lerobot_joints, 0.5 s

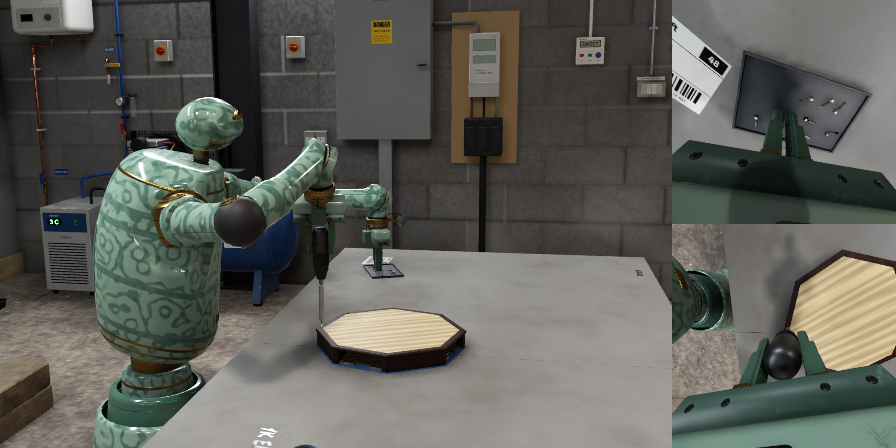R joints 121 64 -80 125 150 -111 15, 426 -219 982, 1 26 -97, 100 -8 -1, 36. L joints 84 53 -66 73 111 -111 64, 603 421 775, 0 0 -100, 20 -98 0, 6. Torso joints 179. Base. Camera 417 -1952 1373, 3 98 -19, 100 -3 -2
{"right_j1.pos": 121.1, "right_j2.pos": 64.0, "right_j3.pos": -80.1, "right_j4.pos": 125.0, "right_j5.pos": 150.4, "right_j6.pos": -110.6, "right_j7.pos": 15.5, "right_grip.pos": 33, "left_j1.pos": 83.6, "left_j2.pos": 53.0, "left_j3.pos": -65.9, "left_j4.pos": 72.5, "left_j5.pos": 111.5, "left_j6.pos": -111.4, "left_j7.pos": 64.1, "left_grip.pos": 6, "t1.pos": 178.9, "forward.pos": 0.0, "left.pos": 0.0, "turn_left.pos": 0.0}

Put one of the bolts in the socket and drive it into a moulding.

{"right_j1.pos": 120.5, "right_j2.pos": 64.3, "right_j3.pos": -80.1, "right_j4.pos": 125.5, "right_j5.pos": 149.7, "right_j6.pos": -110.1, "right_j7.pos": 15.3, "right_grip.pos": 23, "left_j1.pos": 83.5, "left_j2.pos": 53.0, "left_j3.pos": -65.9, "left_j4.pos": 72.5, "left_j5.pos": 111.5, "left_j6.pos": -111.3, "left_j7.pos": 64.0, "left_grip.pos": 7, "t1.pos": 179.0, "forward.pos": 0.0, "left.pos": -0.1, "turn_left.pos": 0.0}
